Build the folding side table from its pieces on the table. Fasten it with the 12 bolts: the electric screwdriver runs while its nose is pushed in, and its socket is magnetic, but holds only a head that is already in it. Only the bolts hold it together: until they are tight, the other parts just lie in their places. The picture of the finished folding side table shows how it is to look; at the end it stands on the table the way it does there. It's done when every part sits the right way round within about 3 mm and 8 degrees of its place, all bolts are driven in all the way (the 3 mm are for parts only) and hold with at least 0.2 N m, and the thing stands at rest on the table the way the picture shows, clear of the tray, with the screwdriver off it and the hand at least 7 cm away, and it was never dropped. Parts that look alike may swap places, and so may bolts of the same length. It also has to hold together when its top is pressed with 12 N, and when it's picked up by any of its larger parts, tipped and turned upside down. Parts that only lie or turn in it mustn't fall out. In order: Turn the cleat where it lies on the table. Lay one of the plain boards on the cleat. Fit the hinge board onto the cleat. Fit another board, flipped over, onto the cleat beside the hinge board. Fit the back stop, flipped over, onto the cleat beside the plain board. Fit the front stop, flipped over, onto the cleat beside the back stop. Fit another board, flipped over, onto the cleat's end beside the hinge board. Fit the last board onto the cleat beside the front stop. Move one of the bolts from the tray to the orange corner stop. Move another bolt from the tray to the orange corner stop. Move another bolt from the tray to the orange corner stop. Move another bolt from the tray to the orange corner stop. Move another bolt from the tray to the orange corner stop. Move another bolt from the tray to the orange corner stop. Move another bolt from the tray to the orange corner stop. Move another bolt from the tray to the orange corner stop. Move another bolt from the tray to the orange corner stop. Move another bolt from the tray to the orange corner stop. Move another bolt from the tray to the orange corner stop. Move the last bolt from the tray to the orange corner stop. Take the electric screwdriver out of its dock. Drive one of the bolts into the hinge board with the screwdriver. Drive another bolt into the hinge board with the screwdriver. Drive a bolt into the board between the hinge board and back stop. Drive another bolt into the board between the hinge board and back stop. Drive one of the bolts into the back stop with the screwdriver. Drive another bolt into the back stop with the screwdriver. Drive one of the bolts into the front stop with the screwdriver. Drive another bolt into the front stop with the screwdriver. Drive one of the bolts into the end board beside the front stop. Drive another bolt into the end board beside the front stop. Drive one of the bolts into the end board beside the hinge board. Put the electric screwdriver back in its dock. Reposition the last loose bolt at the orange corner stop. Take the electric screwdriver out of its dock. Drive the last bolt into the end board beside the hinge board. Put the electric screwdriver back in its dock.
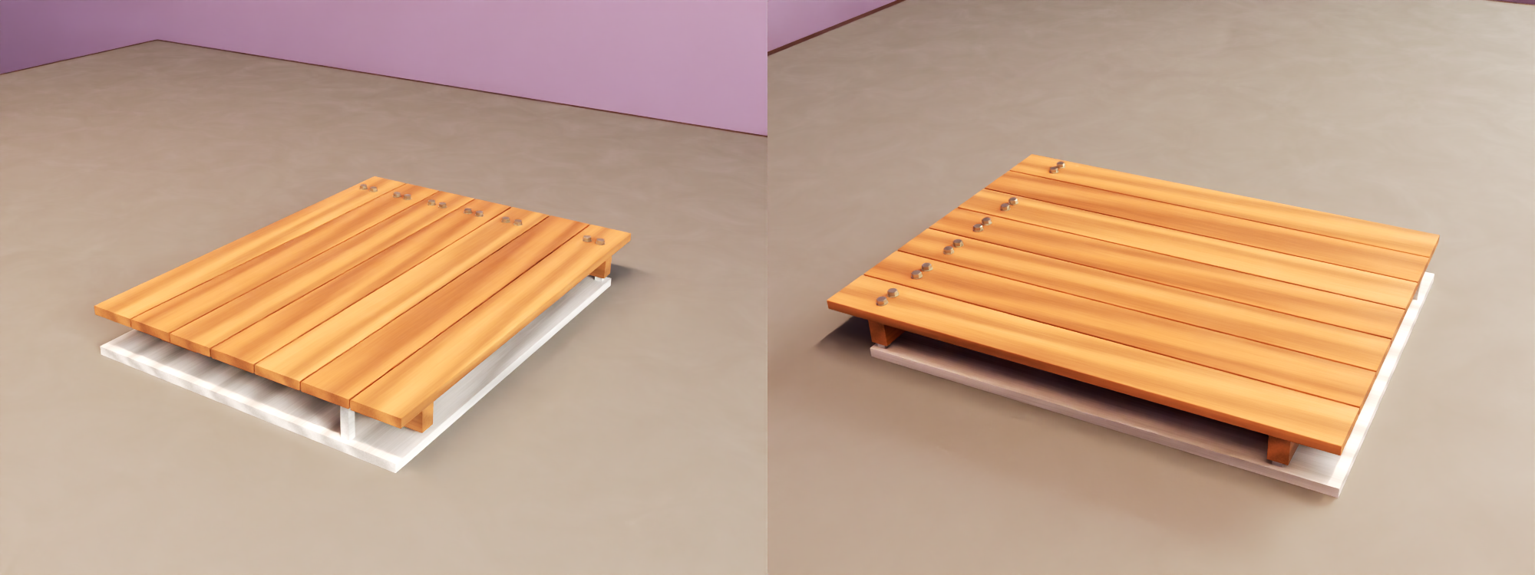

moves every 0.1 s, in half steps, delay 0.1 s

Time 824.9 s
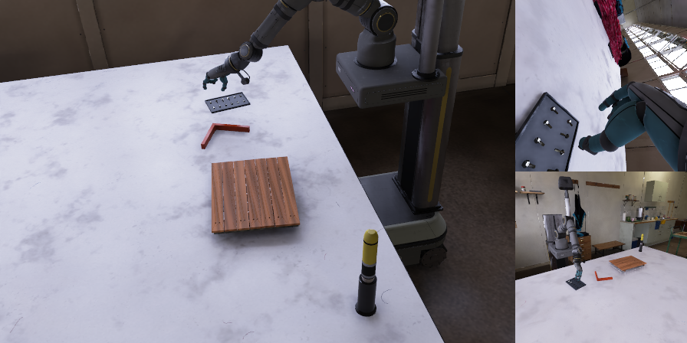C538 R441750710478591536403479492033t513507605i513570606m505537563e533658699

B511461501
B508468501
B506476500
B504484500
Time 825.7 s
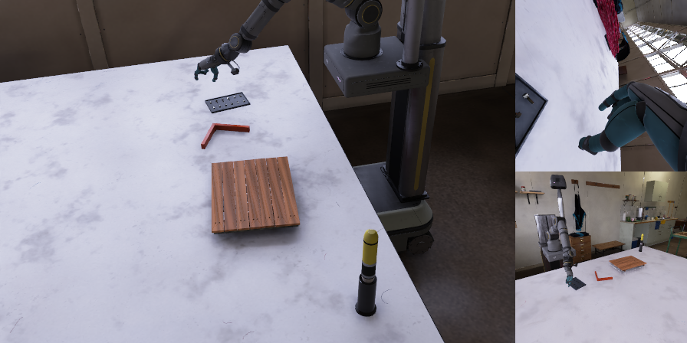C538 R434750724478591536403479491033t513507605i513570606m505537563e526658714

hold
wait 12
R504498502496500498500
R510496503490502495500
R524492504479502487500
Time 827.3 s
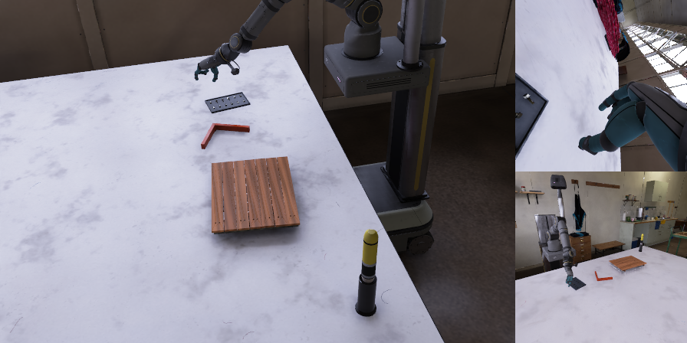C538 R434750724478591536403479492033t513507605i513570606m505537563e526658714

R540488503467502480500
R557488506454502475500
R567486509444500474500
R577488511440498474500
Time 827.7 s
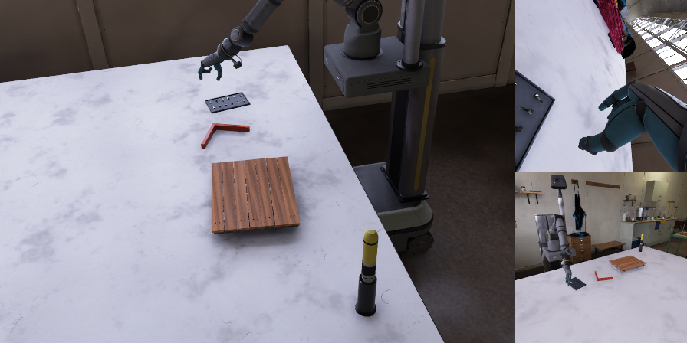C538 R439749723485596522401486495033t513507605i513570606m505537563e529653717

R583486510440494476500
R577484507447492482500
R562484504457492487500
R542486503471494492500
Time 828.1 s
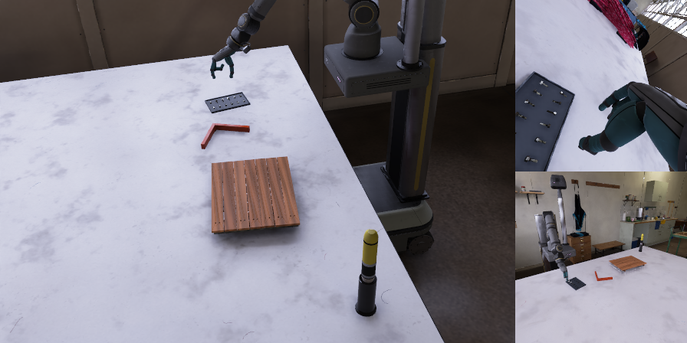C538 R453747724499599489400498496033t513507605i512570606m505537563e535646741

R524492500484496497500
R510496499492498499500
hold
hold
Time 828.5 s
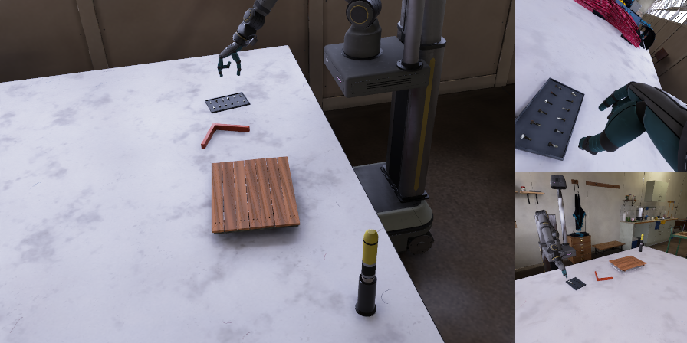C538 R457746723501598480400500494033t513507605i512570606m505537563e537646746

R500500502
hold
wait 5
Rt500499500i500503500
Rt500494500i500509500
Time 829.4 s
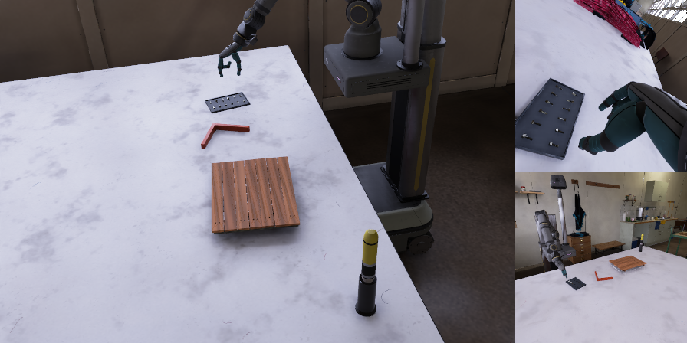C538 R457746724501598479400500494033t513507605i512570606m505537563e537646746

Rt500487500i500512500
Rt500487499i500515498
Rt500488498
hold
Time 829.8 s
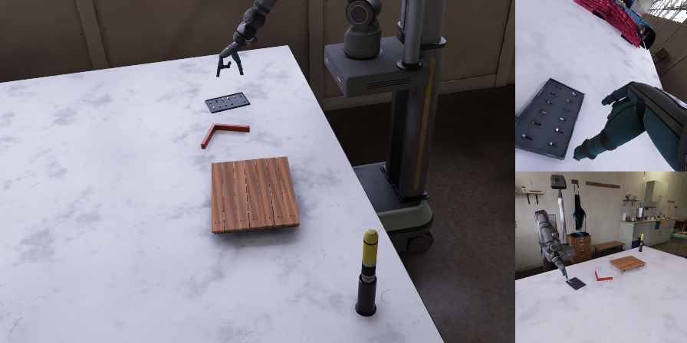C538 R457746724501598479400500494054t512495604i512586605m505537563e537646746

hold
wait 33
Rt500506501i500499500
R497504490500496500500t500510499i500493501
R492510476500490500500t500513495i500489496
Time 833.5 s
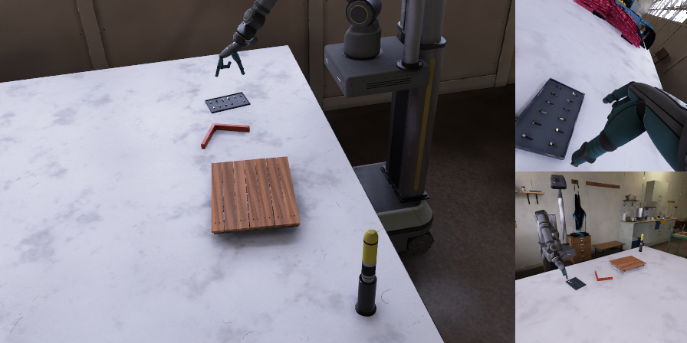C538 R457746723501598479400500493054t513495604i512586604m505537563e537646746

R483524453500480500500t500513488i500486489
R475538430500470500500t500511488i500488487e454538479
R472550418500464500500t501511492i501490491
R472552416500464500500t501510496i501490496
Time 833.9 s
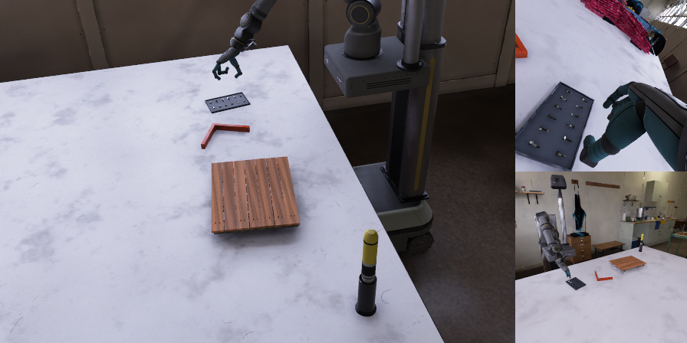C538 R454750716504598479401500483031t513509593i513569593m505537563e534649745

R477546433500472500500t501510498i501490499
R485536455500482500500t501511499i501488500
R490522477500490500500i501490500
Ri501495500
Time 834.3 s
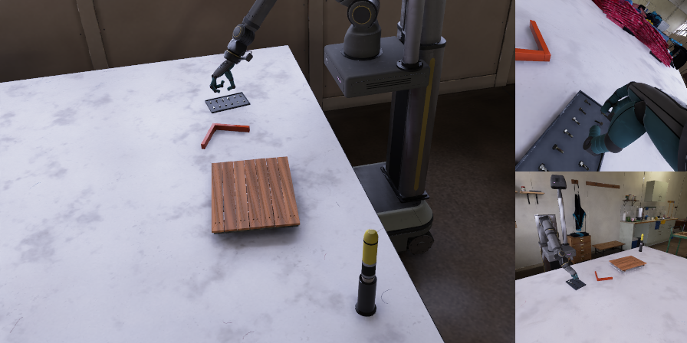C538 R451757706507598480405500469012t514522590i514556592m505537563e526656741

Rt500504500i500497500
R500500500t499495500i500497499m500500499
Rt500500498i501493497m500500498
Rt501506497i502490495m500500497
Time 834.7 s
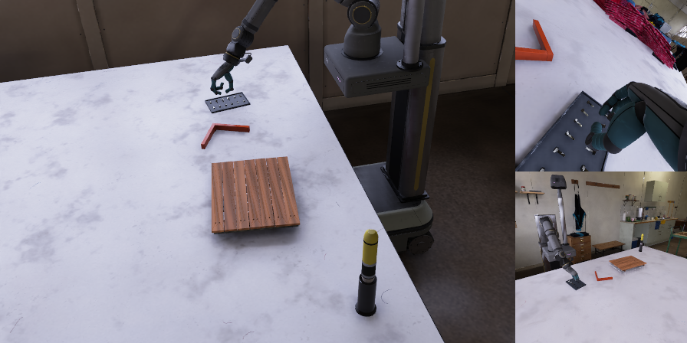C538 R451758706507598481406500467008t514524590i515551591m505537562e525658741

Rt501509497i502491496m500500497
Rt501508498m500500497
Rt500498502i498508504m500500503
Ri498510505
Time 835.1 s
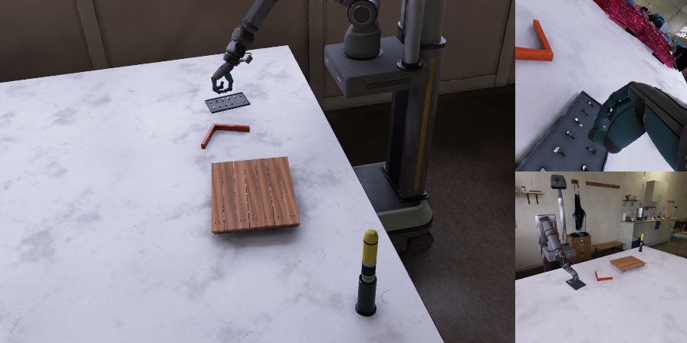C538 R451758706507598480405500467000t515531588i517544588m505537559e525658741

hold
Rt500498501
Rt500499501
hold
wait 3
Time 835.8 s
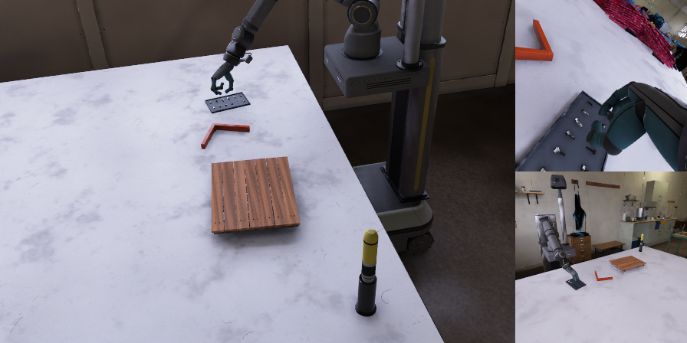C538 R451758706507598480405500467005t515527591i515552592m505537562e525658741

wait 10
R500506498
R502516494500502500500
R503530488500504502500
R505542484500508502500
R505544484
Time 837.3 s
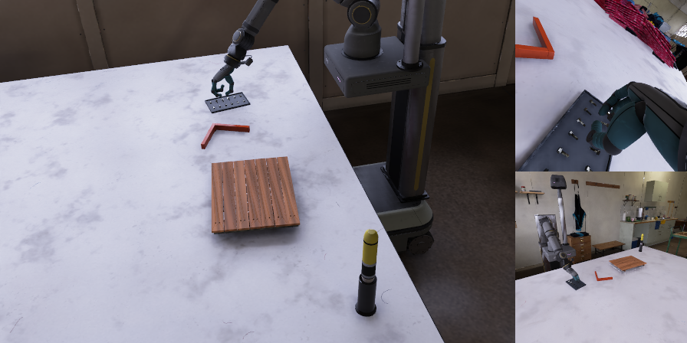C538 R451762704506598480405500469005t515527591i515552592m505537562e524660743

R503536488
R502524494
hold
hold
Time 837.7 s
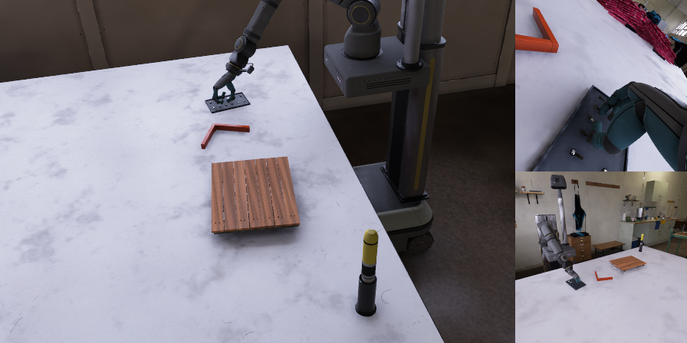C538 R452766703506598480404500471005t515527591i515552592m505537562e522665746

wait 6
R500500500
R502502500
R502504500
R502506500
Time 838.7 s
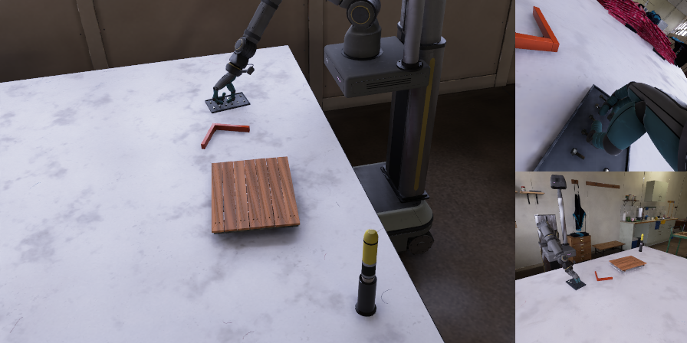C538 R452767703506598480404500471005t515527591i515552592m505537562e522665746

R500508500
R500508500
R500506500
R500506500
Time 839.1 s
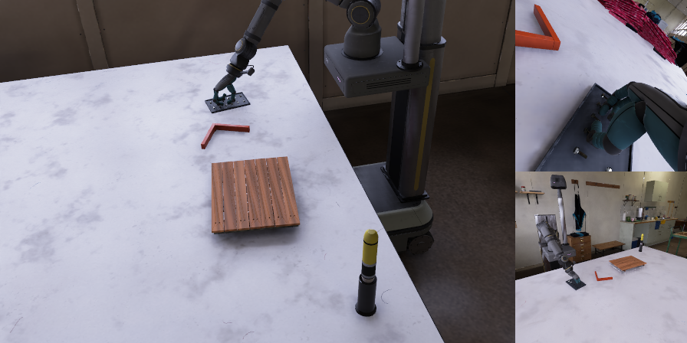C538 R452768702506598480404500471005t515527591i515552592m505537562e522666747

hold
R500500500
hold
hold
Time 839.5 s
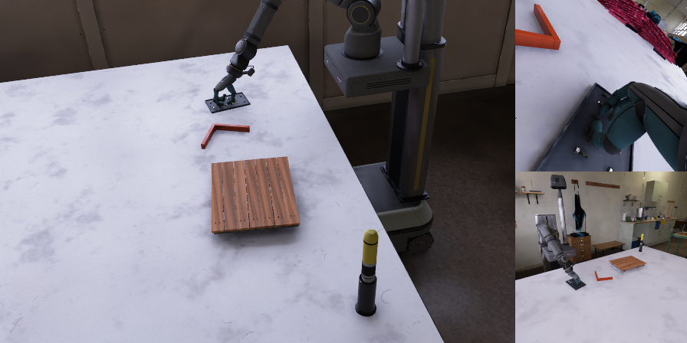C538 R452768702505598480404499471004t515527590i515552591m505537562e522666747

hold
hold
Ri499500500
hold
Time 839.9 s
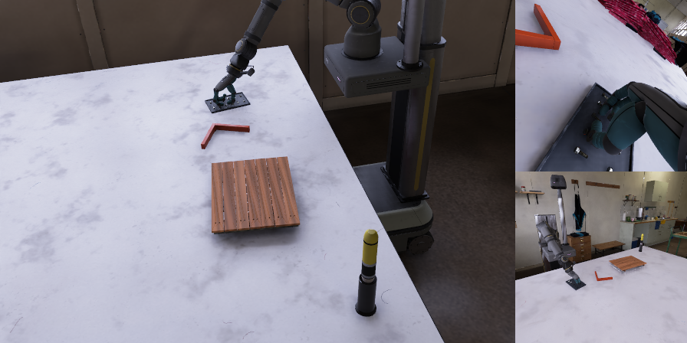C538 R452768702506598480404500471004t515527590i515552592m505537562e522666747

hold
hold
hold
hold
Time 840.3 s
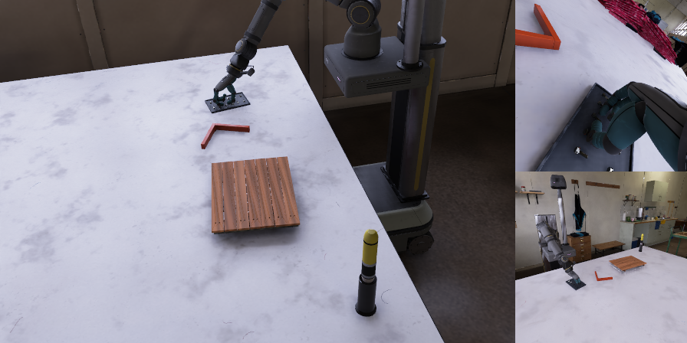C538 R452768702506598480404500471004t515527590i515552591m505537562e522666747

hold
R500502500t499499500
Rt499503500i500497500
Rt500504500i501495500
Rt500504500
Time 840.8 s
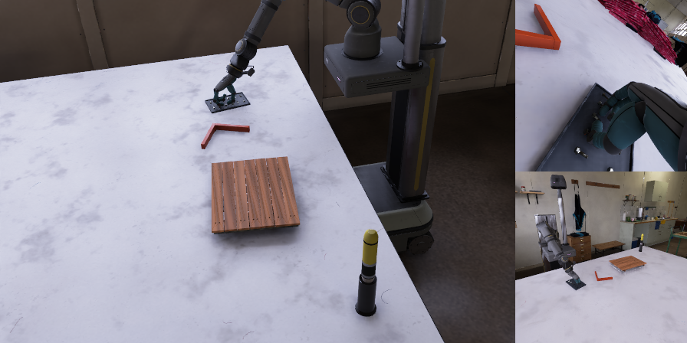C538 R452768702505598480404499471001t514529590i515550592m505537562e522666747

Rt500503500i500495500
Rt500503500i500495500
Rt500503500
Rt500503500i500497500
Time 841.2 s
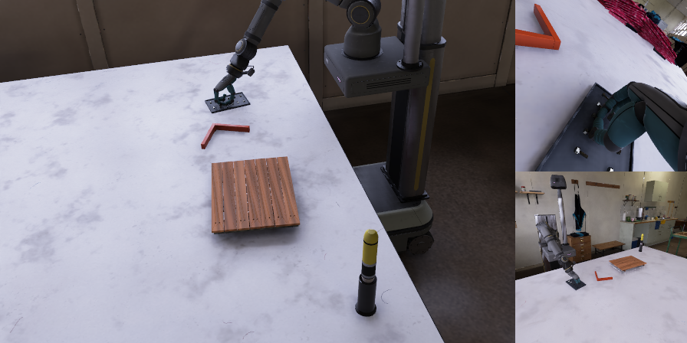C538 R452768702505598480404499471000t514532590i516544592m505537562e522666747

Rt500499500i500499500
Rt501502499i501497498m500500498
Rt501502498m500500497
Rt501503499i501496498
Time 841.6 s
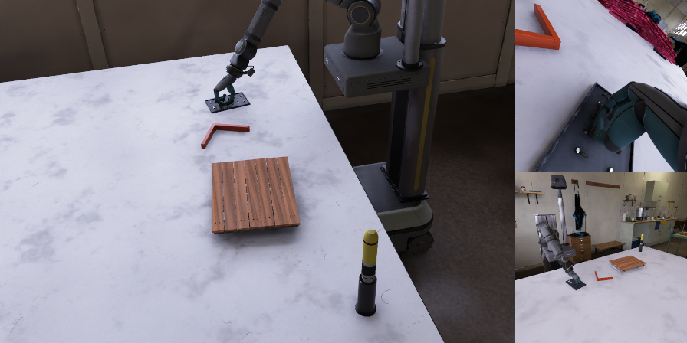C538 R452768702506598480404500471000t515533590i516544591m505537560e522666747

Rt500503499m500500497
Rt500504499
Rt500504498m500500497
hold
Ri500496497m500500497
R500498500
R500494500500502498500m500500498
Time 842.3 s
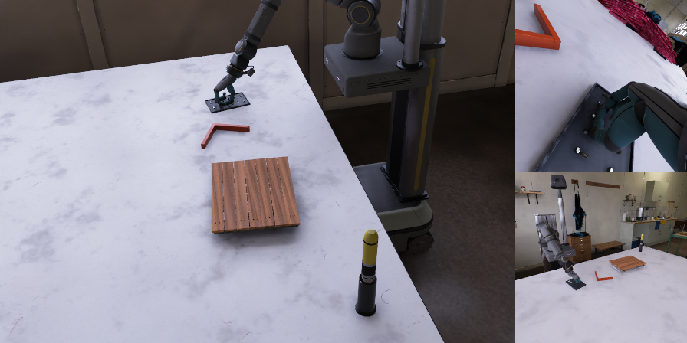C538 R452768702506598480404500471000t515533590i516544592m505537556e522666747

R500482500t501503499i501496498m500501499
R498466500
R498456500
R498454500t501504498
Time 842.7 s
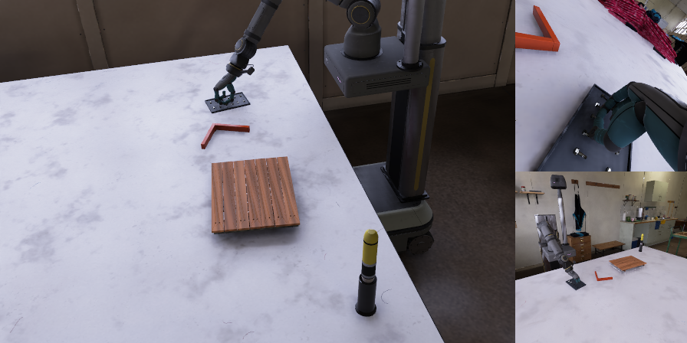C538 R452765702506598480404500471000t515533590i516543592m505538554e523662744

R500464500m500500499
hold
R500490500
hold
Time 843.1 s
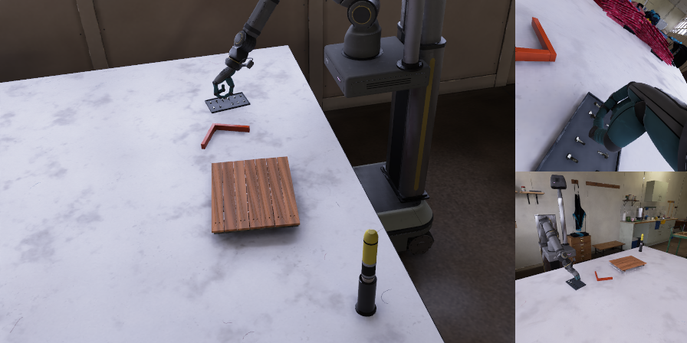C538 R452760702506598480404500471000t515533590i516543592m505538553e524659741

hold
R500498500
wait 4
R500494500
R500484500498500500500
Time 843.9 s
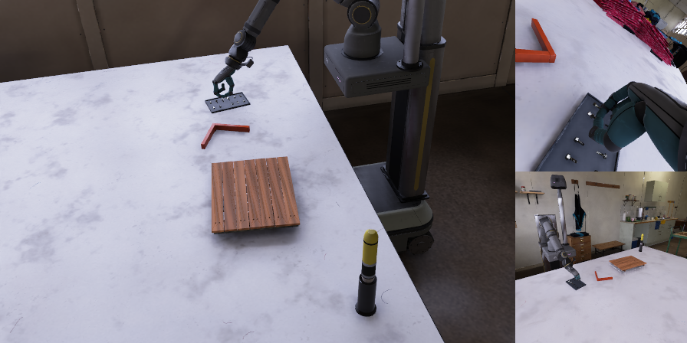C538 R452760702506598480404500472000t515533590i516543592m505538553e525658741

R500472500
R500462502
R500462502
R500466502
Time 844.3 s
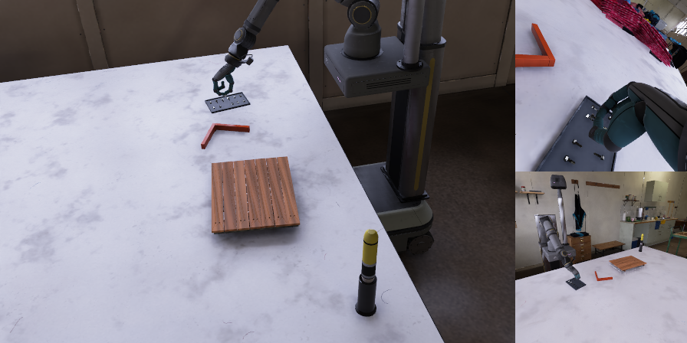C538 R452757702506598479404500472000t515533590i516543592m505538553e526656740

R500478500
hold
hold
hold
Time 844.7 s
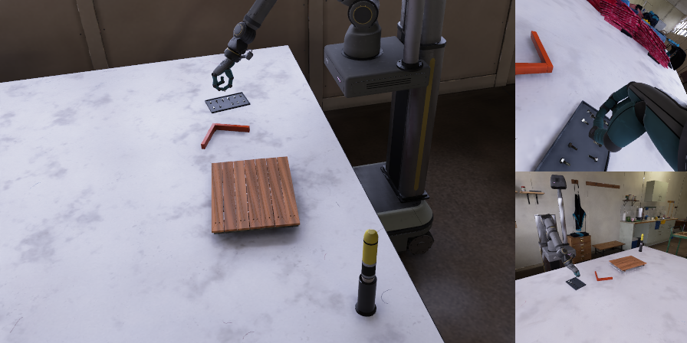C538 R452752702506598479404500472000t515533590i516543592m505538553e528653738

hold
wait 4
B500502500
B499508500
B499513500
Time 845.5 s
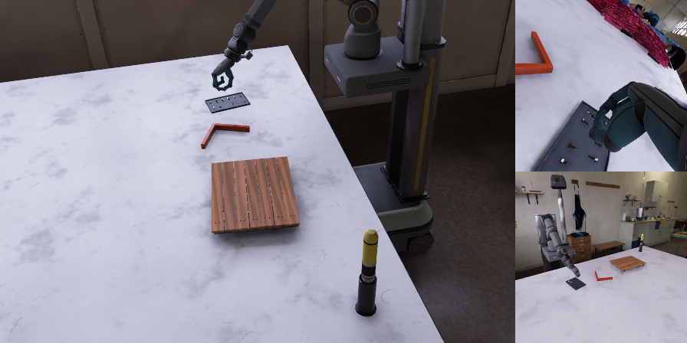C538 R452752701506598479404500472000t515533590i516543592m505538553e528653736

B499512500
B504509500
Ri500496497 B514513500
B527523500
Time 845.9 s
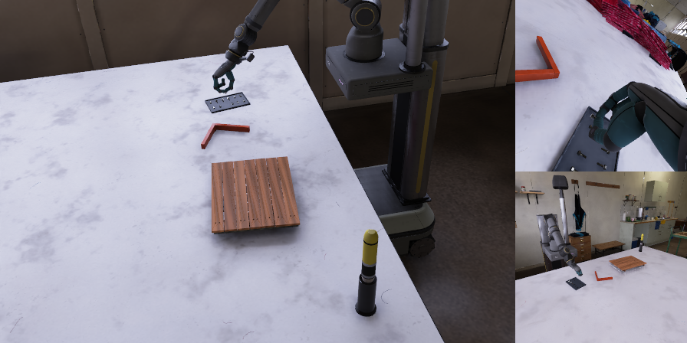C538 R453752697506598479404500472000t515533590i516543592m505538553e529653733

R496502496 B536532500
B541537500
B541536500
B535531499
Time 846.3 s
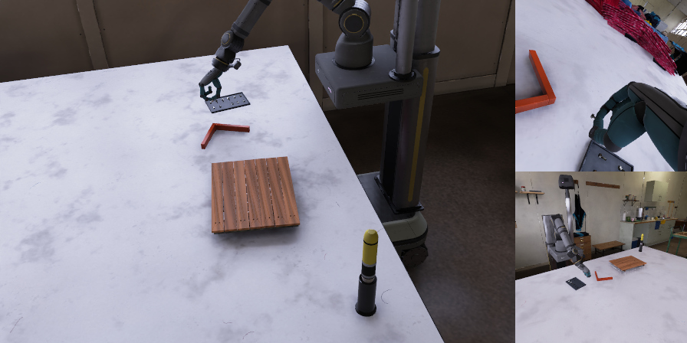C538 R439752680506598479404500472000t515533590i516543591m505538553e515653715

B525521499
Rt500504498 B512510500
hold
hold
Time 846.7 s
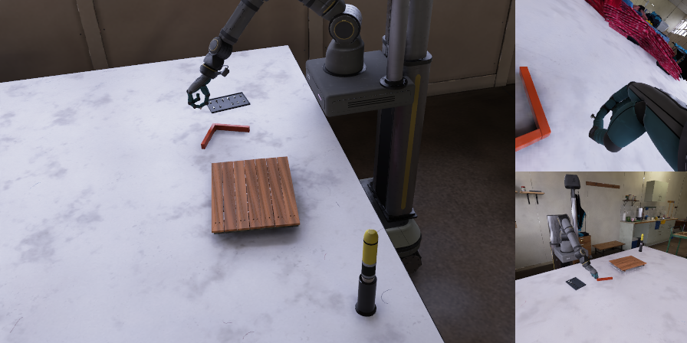C538 R433752674506598479404500472000t515533590i516543591m505538553e509653709

hold
hold
hold
hold
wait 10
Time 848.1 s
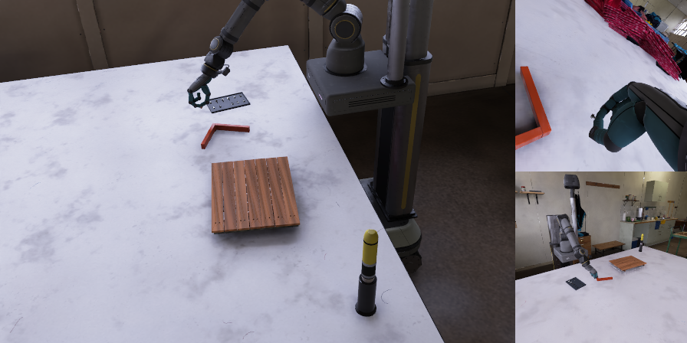C538 R433752674506598479404500472000t515533590i516543591m505538553e509653709

R500498496500496500500
R501498486500490502500
R504498468502478504500
R506500445502464506500
R507502427505450508500
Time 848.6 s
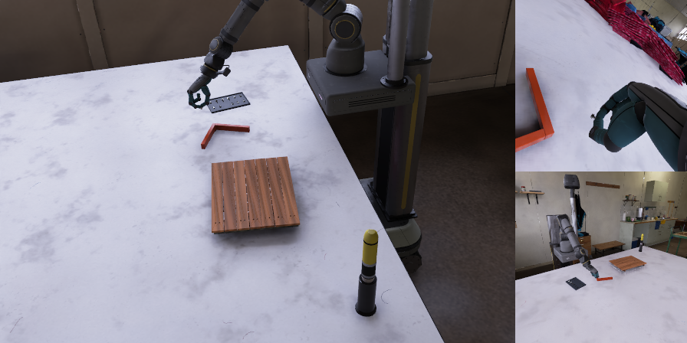C538 R434752670506598481407499463000t515533590i516543591m505538553e509654708

R510500415505442510500
R512498411505436512500
R514496411505434514500
R512496411503434514500
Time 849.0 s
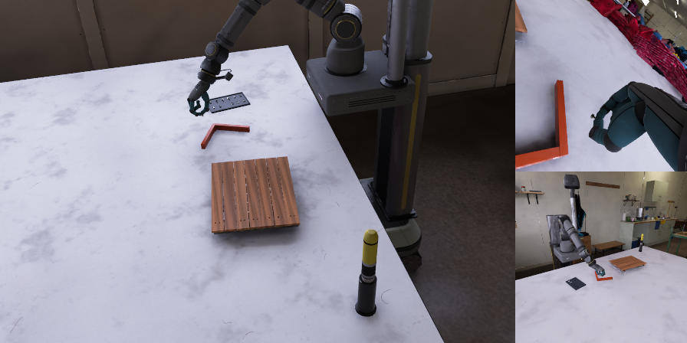C538 R435752657506599486424496436000t515533590i516543591m505538553e506657705

R514496411503434516500
R512498413503434516500
R514498413503434518500
R513502421501440516500
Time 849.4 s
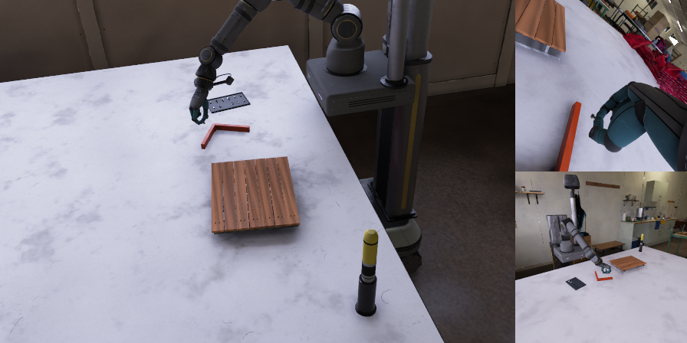C538 R437752643502599489452492413000t515533590i516543591m505538553e503662701

R511506433501448514500i501495497
R507510451499460512500
R504512470499474508500
R503510484
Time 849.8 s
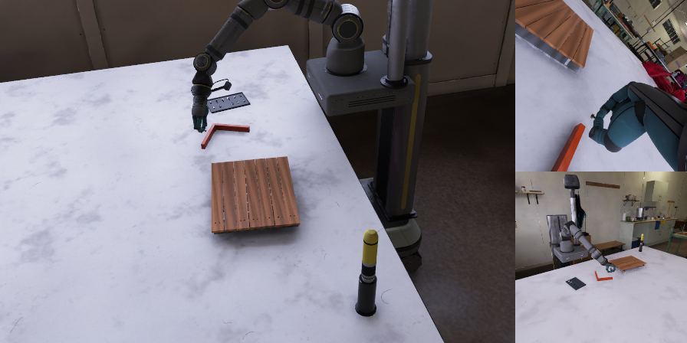C538 R438753635498599490473490404000t515533590i516543591m505538553e501666698

hold
hold
hold
R500500502
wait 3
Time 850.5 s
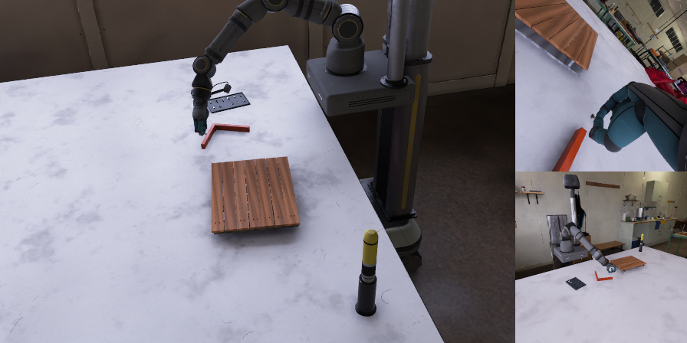C538 R439754634498599489477489403000t515533590i516543591m505538553e500668698

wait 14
R498506500
R498514502
R496528502
R494538502502500500500
R494540502
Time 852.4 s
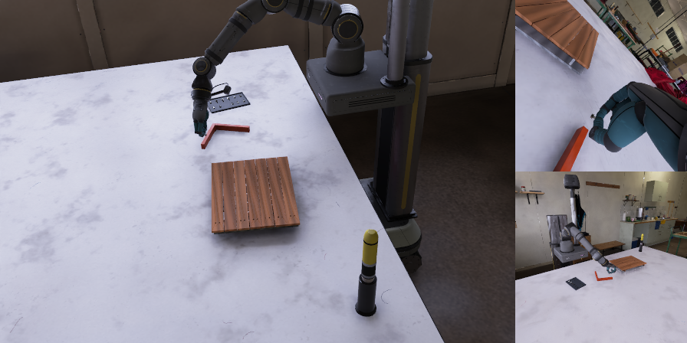C538 R438756634498599489477489403000t515533590i516543591m505538553e499670698

R496536502
R496524502
R498516502
hold
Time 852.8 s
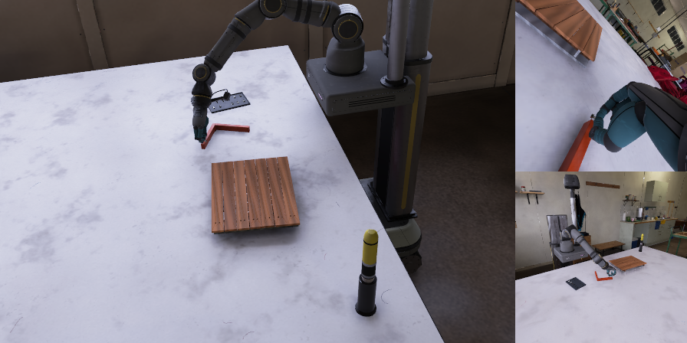C538 R438762634498599490477490403000t515533590i516543591m505538553e497674697

hold
hold
R500500500
hold
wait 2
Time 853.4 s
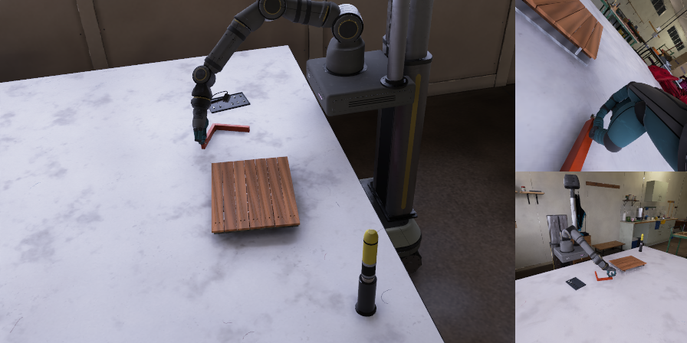C538 R437763634498599490477490403000t515533590i516543591m505538553e497675697

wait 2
Rt500503499
hold
R500500502
hold
R500502502
hold
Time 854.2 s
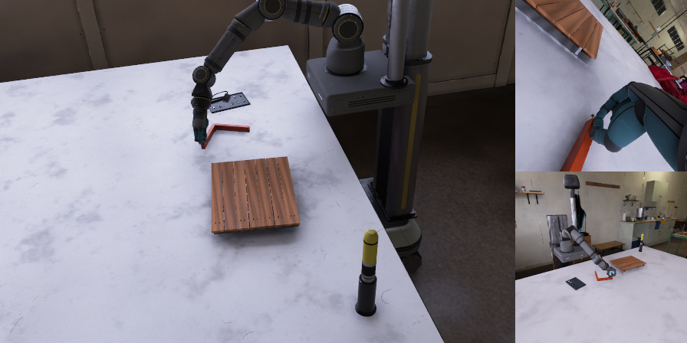C538 R437763634498599490477490403000t515533590i516543592m505538553e497675697

R500502500
hold
R496502500
hold
R494502502
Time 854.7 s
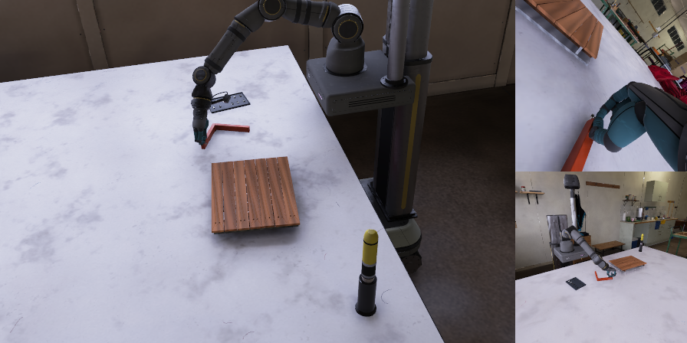C538 R437763634498599490477490403000t515533590i516543592m505538553e497675697

R494500502
R494502502
R496500502
Rt500502499i501497498
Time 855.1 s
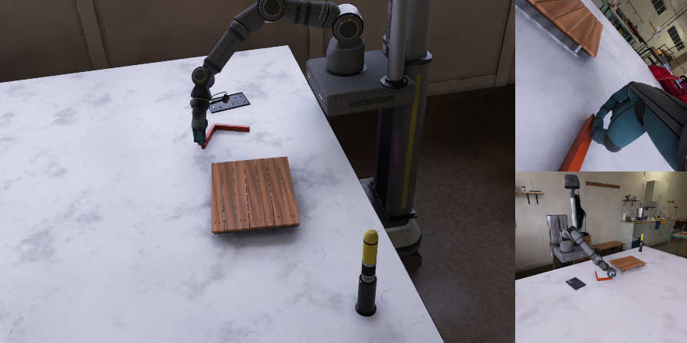C538 R436764634498599490477490403000t515533590i516543592m505538553e497676696

Rt500501500i500499500
Rt500499500i500501500
Rt500498500
Rt500497500i500502500
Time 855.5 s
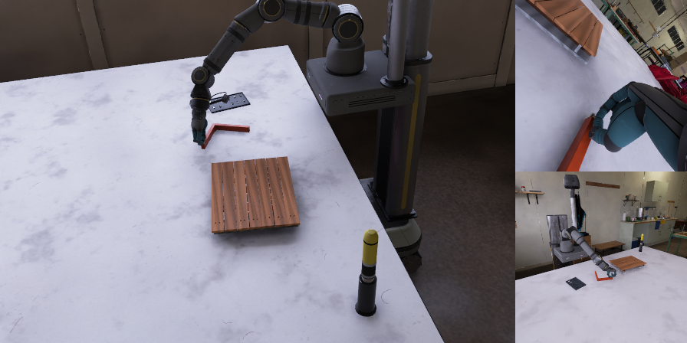C538 R436764634498599490477490403000t515532590i516544592m505538553e497676696

Rt500497500i500503500
R500498500t500497500
Rt500497500
hold
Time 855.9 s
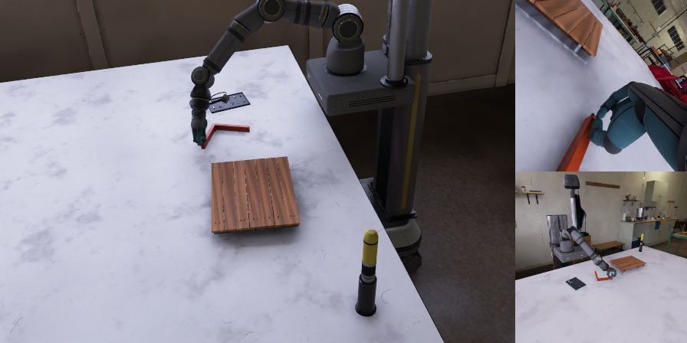C538 R436764634498599490477490403001t515528590i516547592m505538553e497676696

hold
Rt500500501i499502500m500500501
Rt500502500i499503500m500499504
Rt500502500m500499506
Ri500501500m500499504
Rm500500504
